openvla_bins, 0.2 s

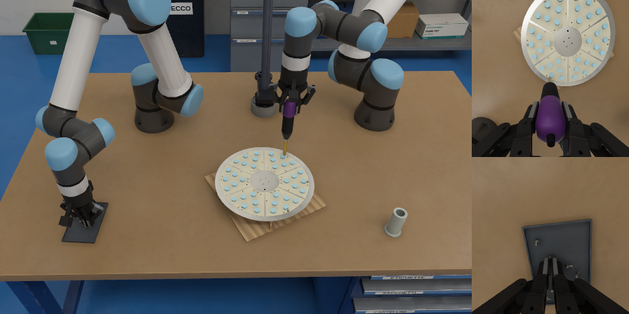R -436 185 1238, -1 71 70, -99 -13 12, 4. L 161 -150 1260, -1 71 70, -100 -7 6, 35. Camera 1034, 0 -71 -70

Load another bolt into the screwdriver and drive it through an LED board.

128 128 128 128 129 129 0 128 128 128 128 128 128 75
